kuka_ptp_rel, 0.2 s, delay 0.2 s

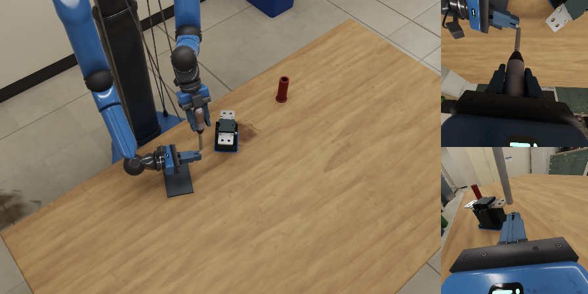R joints 13 6 58 89 -76 65, 513 -93 92, 42 90 -12, 91 -42 1, 3. L joints -38 19 106 -11 -99 18, 525 -79 271, 45 -12 -88, 27 96 1, 39. Torso joints 742. Base. Camera 1242 -577 1359, -45 37 -81, 64 77 -1

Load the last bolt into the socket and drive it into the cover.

R: PTP_REL {A1 -0.02, A2 -0.05, A3 0.09, A4 -0.01, A5 0.02, A6 0.03}
R: GRIP(0.0)
L: PTP_REL {A1 0.00, A2 -0.04, A3 0.07, A4 0.00, A5 -0.02, A6 -0.01}
L: GRIP(1.0)
